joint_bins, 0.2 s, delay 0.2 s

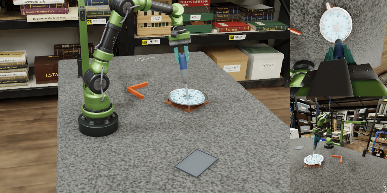R joints -14 18 15 90 -44 86 -62, 408 146 988, 13 -19 -97, 93 -31 19, 34. Camera -90 -1337 1534, 19 88 -43, 98 -21 1

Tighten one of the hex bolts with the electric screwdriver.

129 128 128 127 129 128 126 0
